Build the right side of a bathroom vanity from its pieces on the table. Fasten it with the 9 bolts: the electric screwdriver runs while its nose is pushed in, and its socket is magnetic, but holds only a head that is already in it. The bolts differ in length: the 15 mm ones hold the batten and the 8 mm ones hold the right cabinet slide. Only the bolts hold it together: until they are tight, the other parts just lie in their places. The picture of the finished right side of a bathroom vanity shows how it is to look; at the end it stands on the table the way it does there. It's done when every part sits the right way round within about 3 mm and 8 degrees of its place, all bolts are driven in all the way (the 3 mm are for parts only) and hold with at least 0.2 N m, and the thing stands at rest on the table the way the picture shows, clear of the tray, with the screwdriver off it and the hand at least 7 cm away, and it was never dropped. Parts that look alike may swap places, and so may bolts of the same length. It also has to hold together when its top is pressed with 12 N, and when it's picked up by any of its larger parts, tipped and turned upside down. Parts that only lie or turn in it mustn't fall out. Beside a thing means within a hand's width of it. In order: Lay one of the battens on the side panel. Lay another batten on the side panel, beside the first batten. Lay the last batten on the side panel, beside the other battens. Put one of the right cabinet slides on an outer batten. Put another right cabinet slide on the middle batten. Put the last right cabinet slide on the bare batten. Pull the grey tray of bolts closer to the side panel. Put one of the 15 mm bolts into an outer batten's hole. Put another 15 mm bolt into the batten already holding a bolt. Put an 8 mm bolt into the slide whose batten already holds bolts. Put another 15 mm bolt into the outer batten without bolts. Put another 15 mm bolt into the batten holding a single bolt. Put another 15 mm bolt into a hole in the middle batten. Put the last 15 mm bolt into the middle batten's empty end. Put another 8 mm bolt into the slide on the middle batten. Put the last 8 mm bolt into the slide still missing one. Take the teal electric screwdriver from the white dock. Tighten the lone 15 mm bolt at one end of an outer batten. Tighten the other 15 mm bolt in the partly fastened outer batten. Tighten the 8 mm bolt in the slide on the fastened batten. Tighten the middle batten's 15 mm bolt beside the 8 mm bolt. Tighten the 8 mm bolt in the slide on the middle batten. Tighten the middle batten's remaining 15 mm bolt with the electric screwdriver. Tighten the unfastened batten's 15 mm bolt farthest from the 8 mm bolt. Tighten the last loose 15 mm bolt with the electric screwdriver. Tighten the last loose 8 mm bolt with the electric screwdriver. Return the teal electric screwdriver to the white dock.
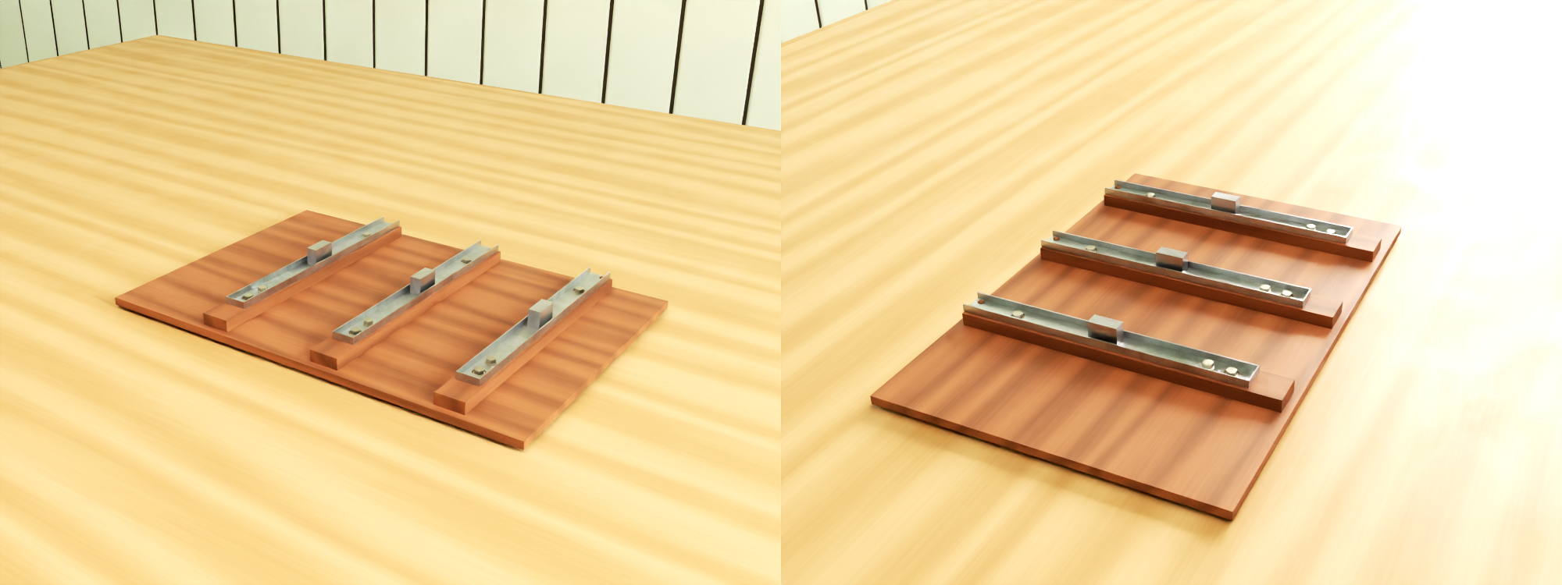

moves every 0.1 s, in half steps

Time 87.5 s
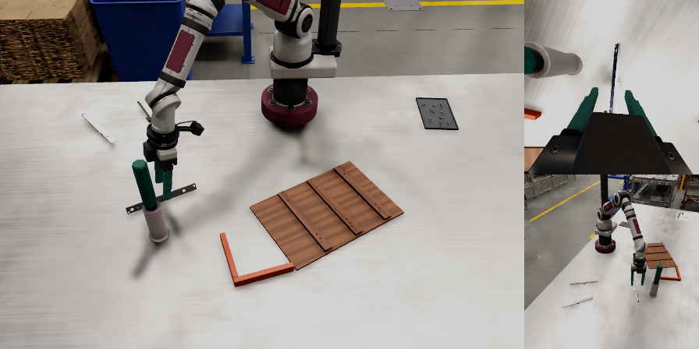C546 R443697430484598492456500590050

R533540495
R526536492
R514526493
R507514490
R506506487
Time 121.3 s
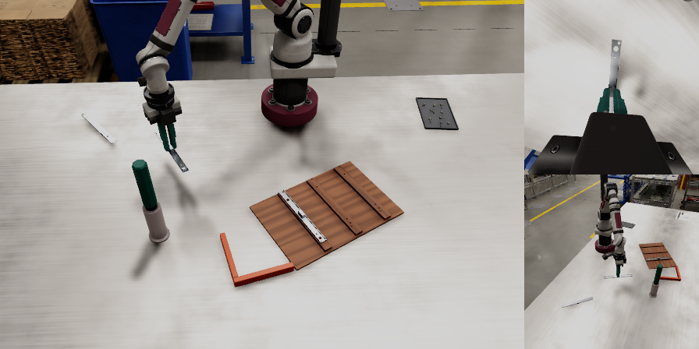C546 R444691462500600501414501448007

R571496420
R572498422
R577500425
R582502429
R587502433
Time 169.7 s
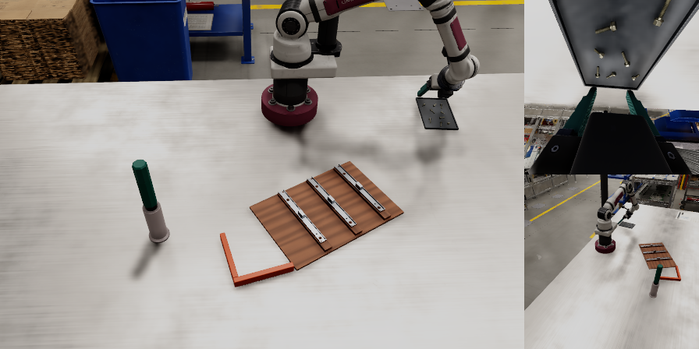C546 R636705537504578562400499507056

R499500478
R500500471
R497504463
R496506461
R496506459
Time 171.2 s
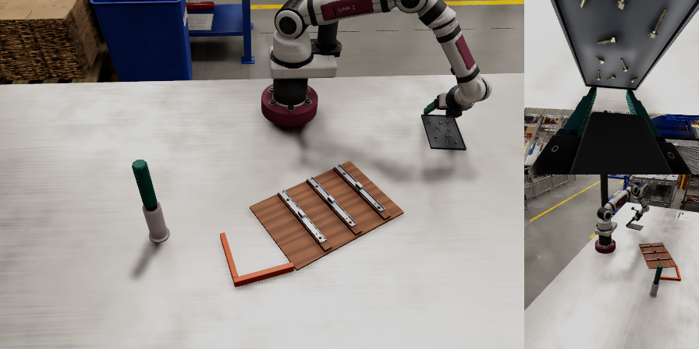C546 R635704513504577563400499507056

R496510461
R496510461
R497510462
R497510462
R498508460
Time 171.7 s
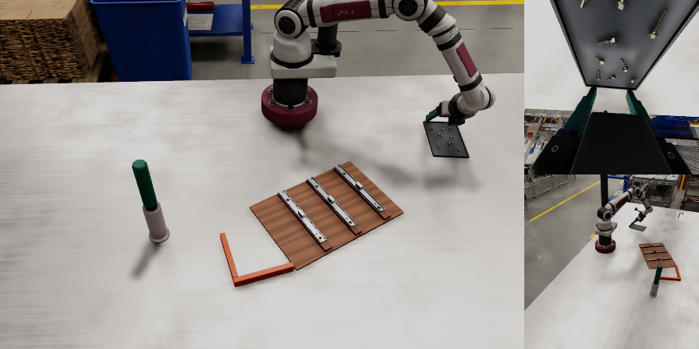C546 R634704505504577564400499507056

R496508459
R497500468
R497490477
R500478489
R501470498
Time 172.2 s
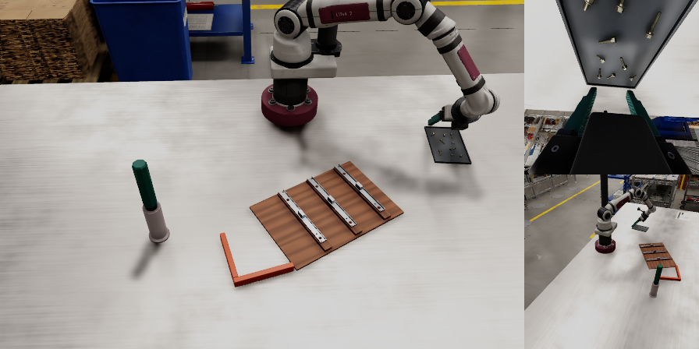C546 R634702499504578563400499507056

R501478503
R500490500
hold
hold
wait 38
R500494500
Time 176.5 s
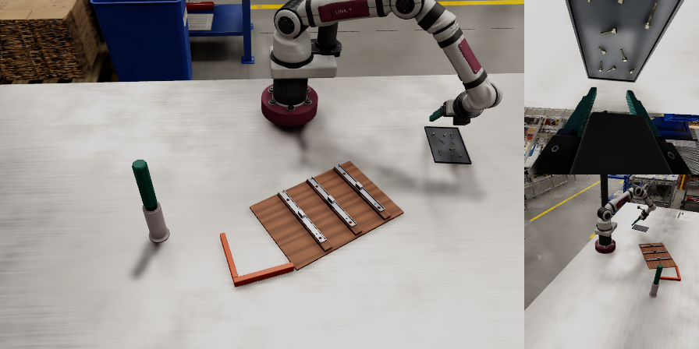C546 R634699499504578562400499507056

R500478500498498499500
R499466497495492496524
R495462491488476488500
R495470482480462482500
R499490478477452479500
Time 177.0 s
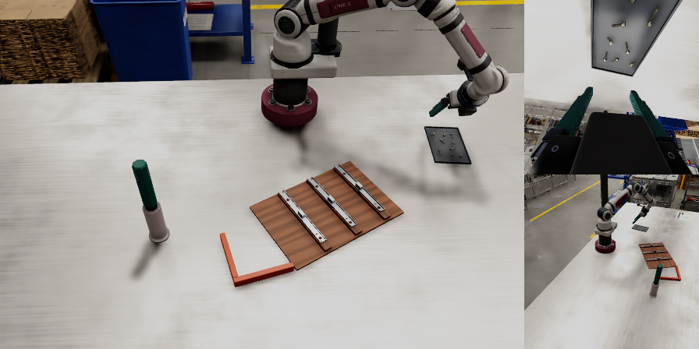C546 R633692497501583556401507492077

R503508477475446478500
R507516475474444480500
R508514473474444480500
R510512472474444480500
R511510470476444480500
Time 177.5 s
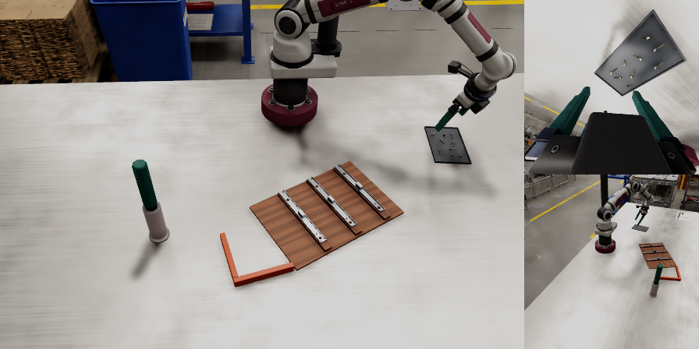C546 R635695491496594535420517443080

R515508472477444483500
R517506472476444485500
R519504471476442485500
R521500472475442487500
R523498473477446488500
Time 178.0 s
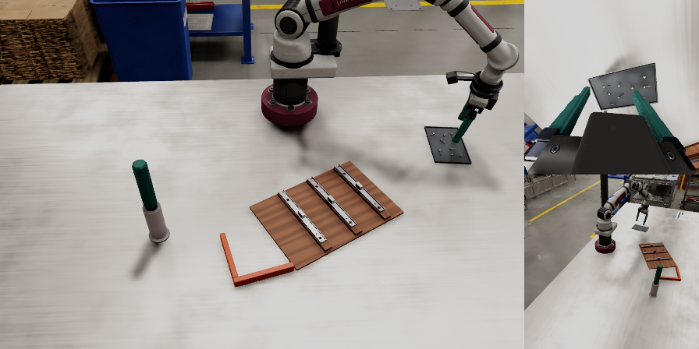C546 R639696483497599513462510408080

R523496477481450489500
R518498484484462493500
R513498490489474495500
R506498496495488498500
hold
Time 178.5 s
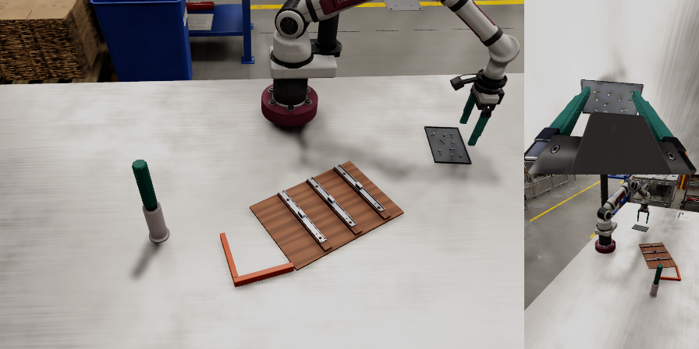C546 R643696480500600501492501400080

R500500500
hold
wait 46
R500494500
R498476499500502500500
R493464501505510502500
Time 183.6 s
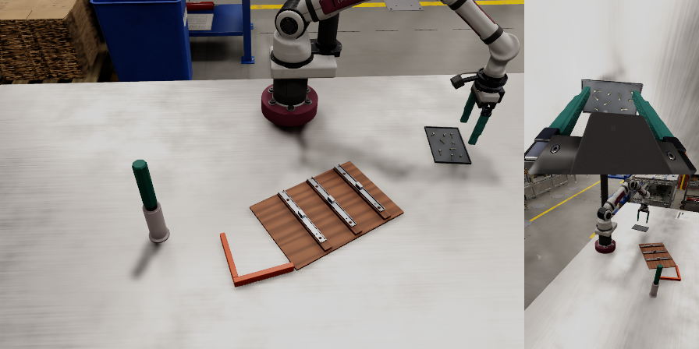C546 R643694480501600500491500400080

R482466512515526505500
R473480521524540506460
R470500524530548507460
R471516526533552508460
R473522527533554510460
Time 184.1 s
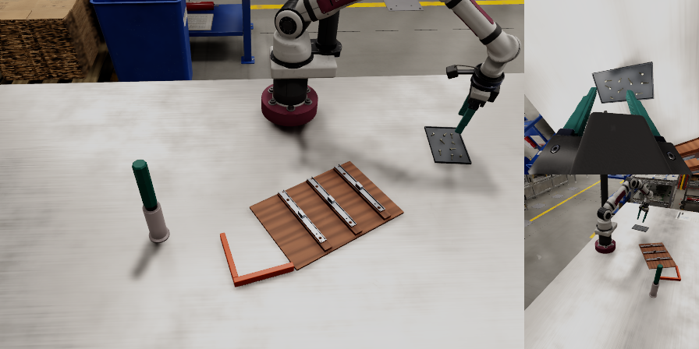C546 R637690484500598521457519412049

R475522526530554511466
R480518524530554511500
R484514521532554512500
R488510521531554514500
R492508518531554514500
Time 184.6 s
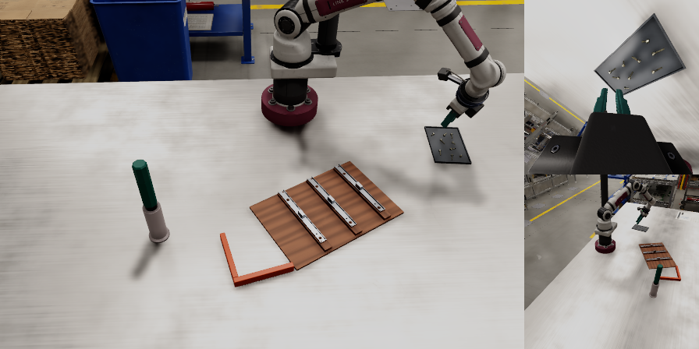C546 R632695490506589545419531450015

R493506515531554514500
R497504512531552514500
R499500508531552514500
R502498505531552514500
R504498500531552514500
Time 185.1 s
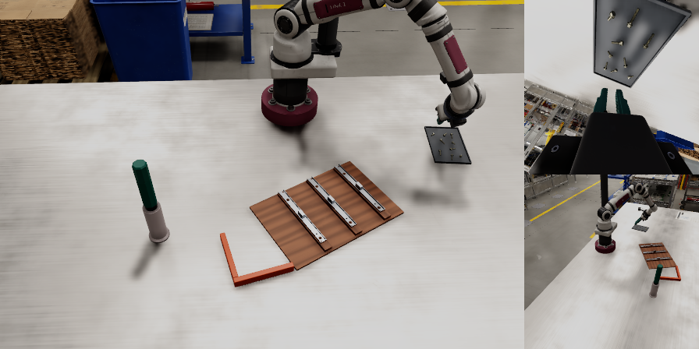C546 R631695493520577560404527496015

R506498496530552516500
R508498492532552516500
R509502489533550515500
R508514486531548514500
R508524486526540511500
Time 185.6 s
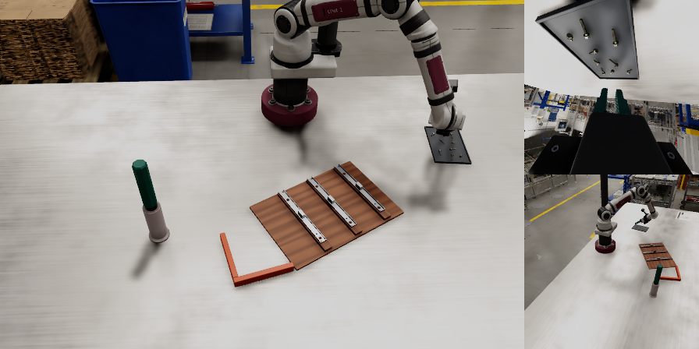C546 R633696491542562567413506549015

R505532489515526507500
R501528494505512502500
R499516497
hold
R500502500500500500500
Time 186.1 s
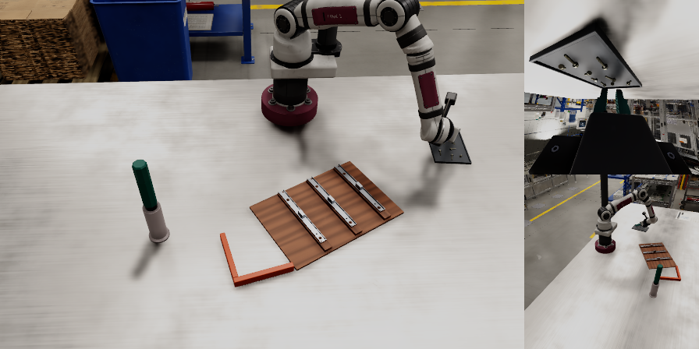C546 R634701489548558566419499559015

hold
hold
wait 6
R500502500500502500500
R498510499500506500500
R496516498500508500500
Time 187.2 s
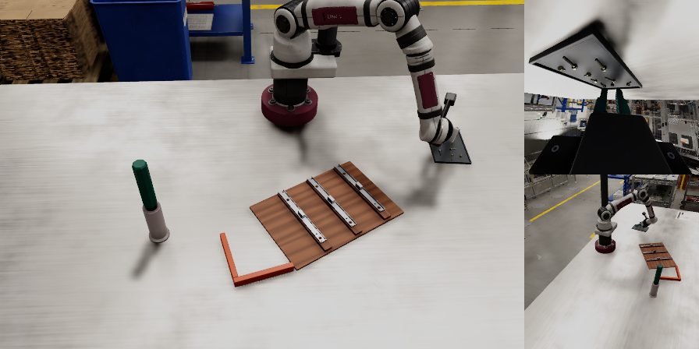C546 R634702489548558565420499560015

R499516497500506500500
R501510498
R501506498
hold
hold
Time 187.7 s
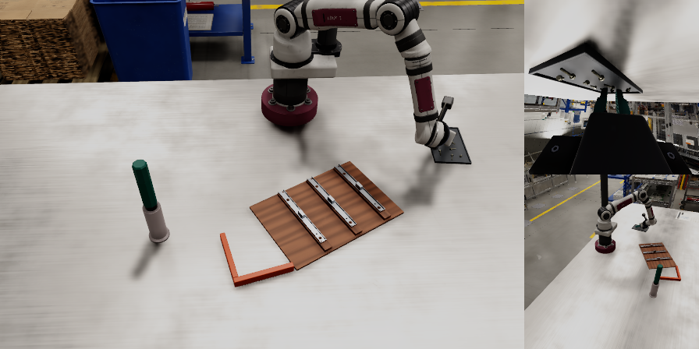C546 R634705489551558564422499563015

hold
hold
hold
R499504502
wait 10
R499502502
R498500504
hold
R499502502
hold
hold
hold
hold
hold
hold
hold
hold
hold
R500502500500500500485
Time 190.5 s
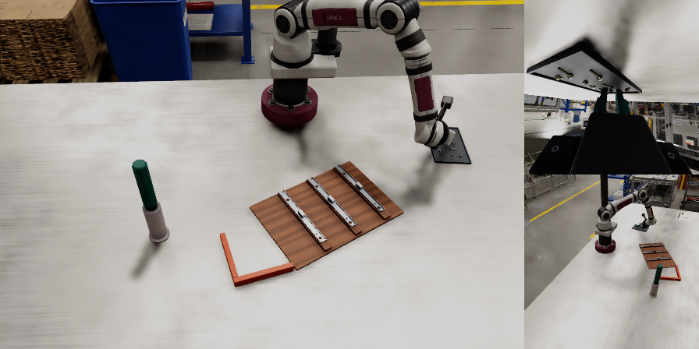C546 R634705489551558564422499563015

hold
hold
R499502502
hold
hold
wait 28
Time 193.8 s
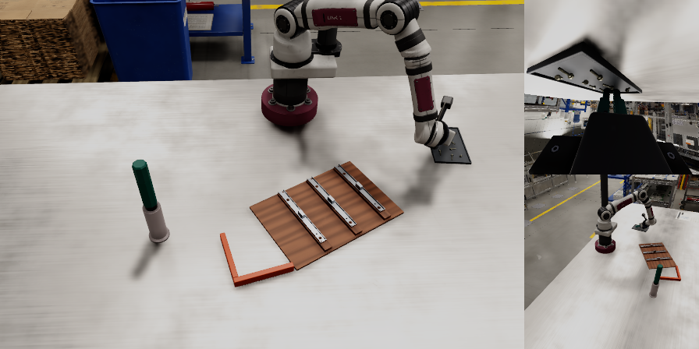C546 R634705489551558564422499563007

hold
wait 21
R499490502
R499472502499500502500
R491452500499498506500
R475436498498496514500
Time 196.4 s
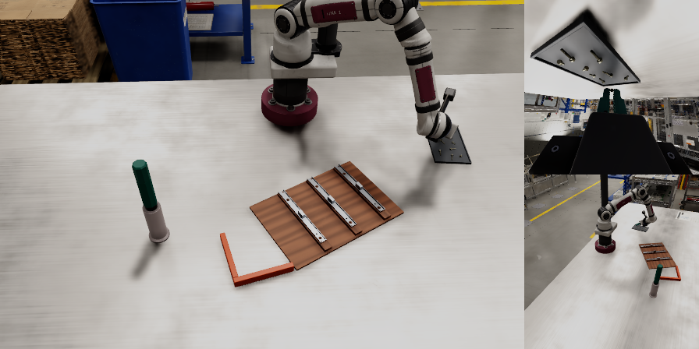C546 R632698489549560563422498563006

R451448487495492526500
R424478473490490542500
R409504457484490550500
R407516448477492551500
R411520439474496550500
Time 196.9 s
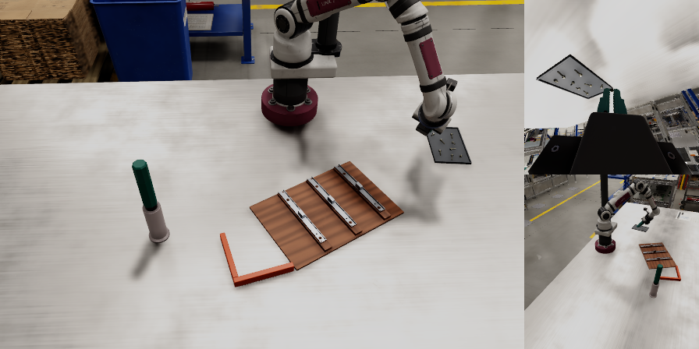C546 R612695480519580556423477560007

R416518432471498546500
R421512426468502543500
R427508419467504540500
R432504413466504537500
R438498409463504534500
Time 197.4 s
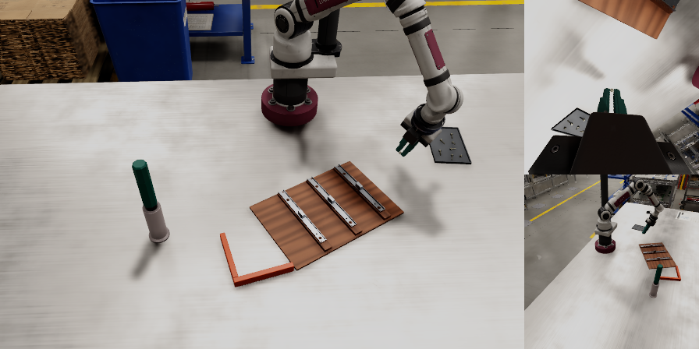C546 R593697460490594532434470569007

R440490408460506530500
R443482407460508526500
R450476406459508523500
R455472405459508523500
R458474407458508521500
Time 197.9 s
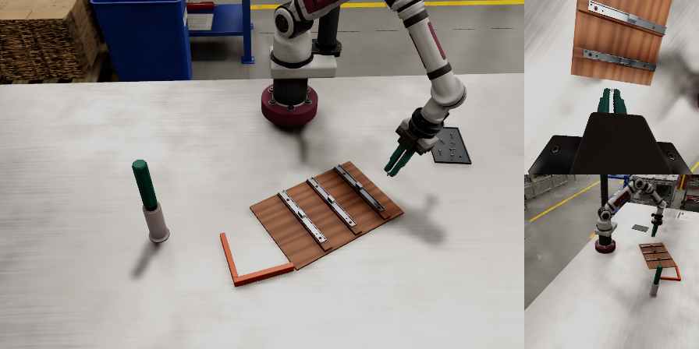C546 R581692439473596504444481581007

R462480409458508516500
R470498421464506512500
R477520439472504509500
R485534460480502506500
R494538480
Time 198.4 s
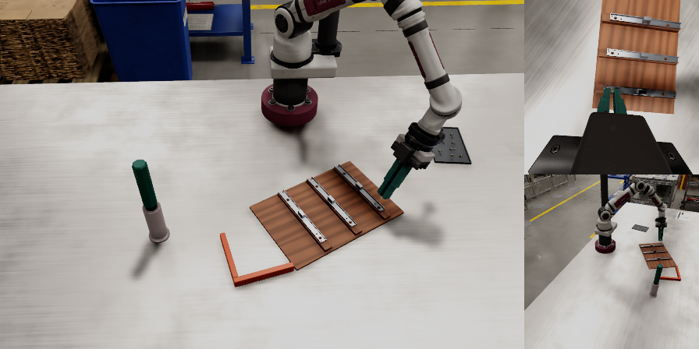C546 R574693422463591480450498586007

R499530493
hold
R501504498
hold
hold
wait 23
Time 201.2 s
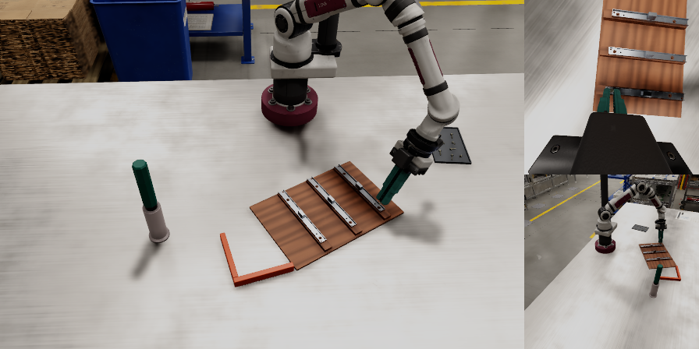C546 R574697421463590479449499586007

R500504500
R502510501
R502512501
R500510500
R500508500
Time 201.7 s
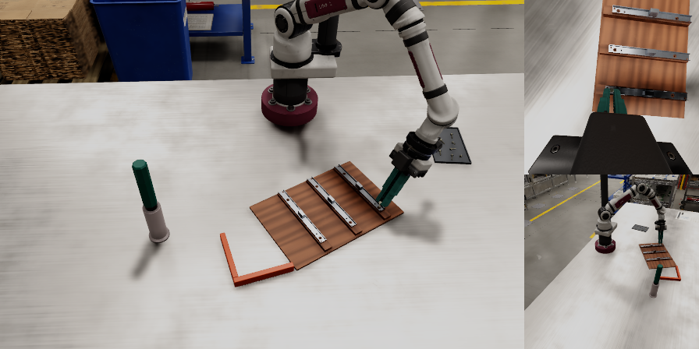C546 R574700421462590479450499586007

R500508500
R500506500
hold
hold
R500500500
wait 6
R500502500
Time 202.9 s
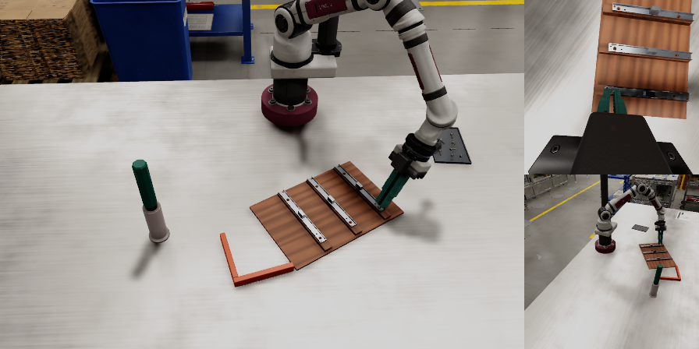C546 R574701421463590479449499586007

R500502500500500500514
R500502500500500500504
hold
hold
hold
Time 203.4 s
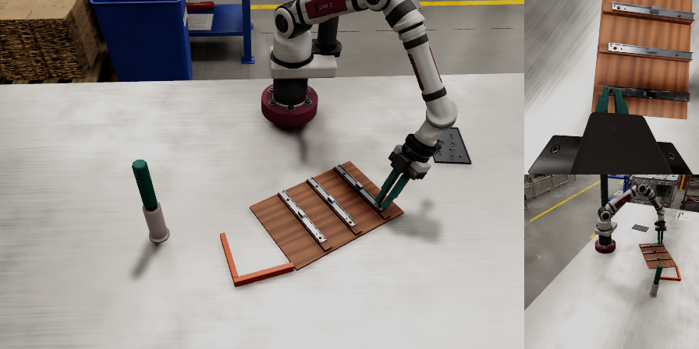C546 R574701421463590479449499586011

hold
hold
hold
hold
hold
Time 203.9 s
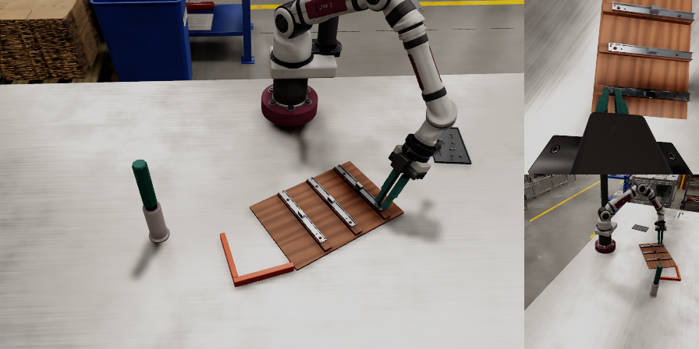C546 R574701421463590479449499586011

hold
hold
hold
hold
hold
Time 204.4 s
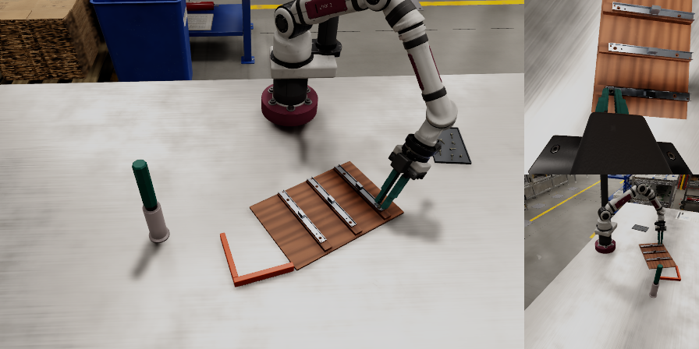C546 R574701421463590479449499586011

hold
hold
hold
hold
hold
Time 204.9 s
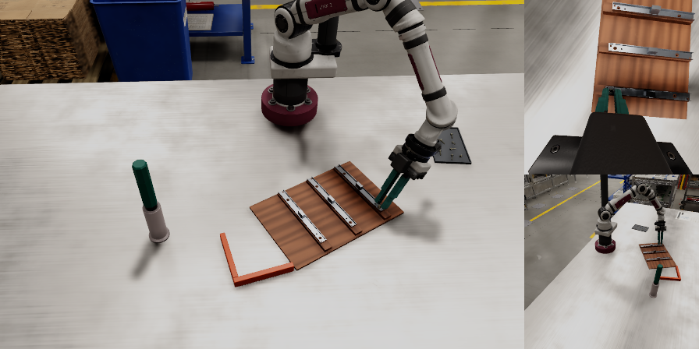C546 R574701421463590479449499586011

hold
hold
hold
hold
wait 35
R501488503
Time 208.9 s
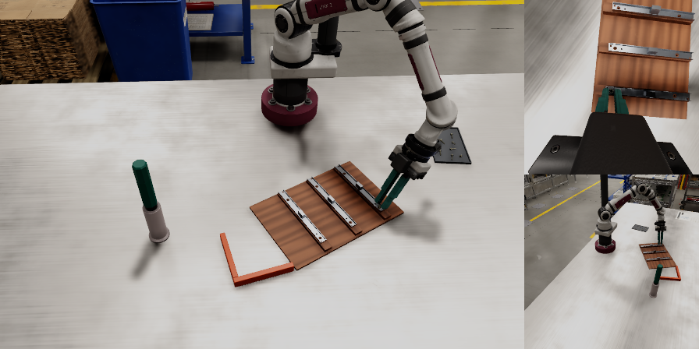C546 R574701421463590479449499586011

R503472508503500499500
R510472533513500495500
R515484566528500491505
R522502589537500486500
R529514596541500481500
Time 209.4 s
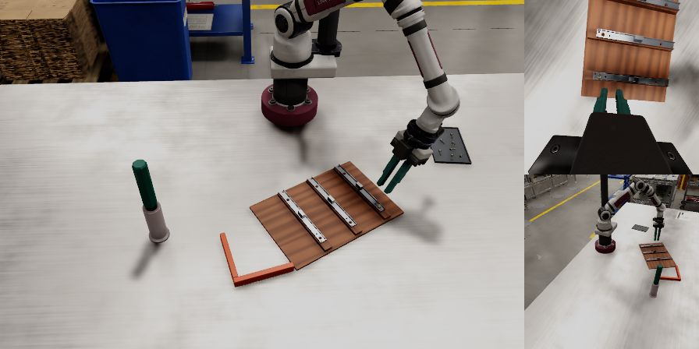C546 R577697432468595493449489585016

R538522600543500478500
R547526602542500475500
R554522601541502472500
R559516599540504470500
R567508596537506466500
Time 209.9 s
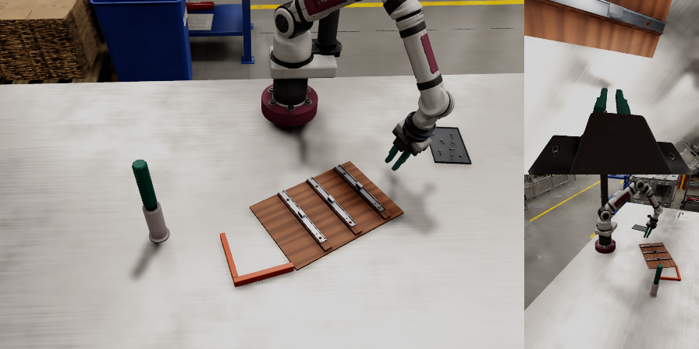C546 R588702455487596523445473579016

R569502590534506463500
R574492584532510457500
R580482577531514455500
R590478564527518449500
R601476549522522446500
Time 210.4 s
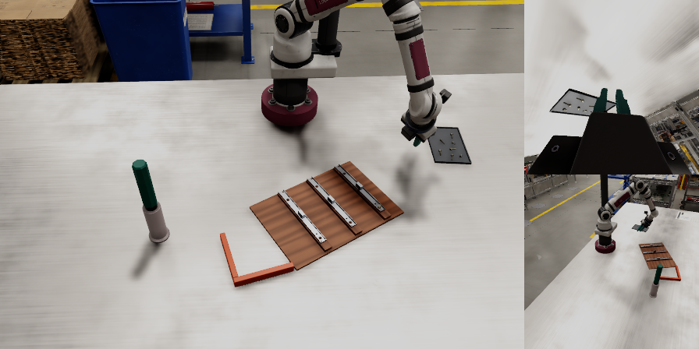C546 R609700478526583549442473577016

R604476527514530445500
R601474504505538445500
R585488477495542452500
R564506454488544462500
R539524456489534475500
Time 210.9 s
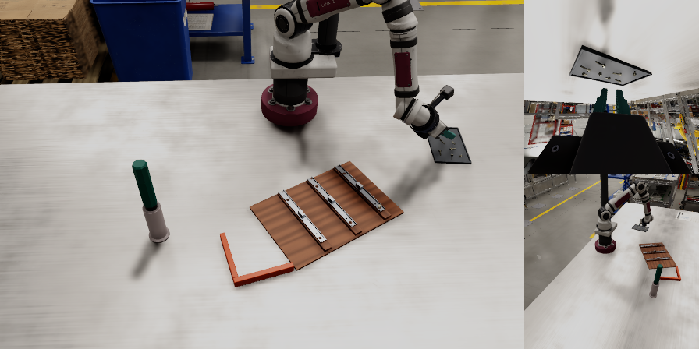C546 R632696477571562535460494592016

R517532472492520488500
R503526488
R500512496499504497500
hold
hold
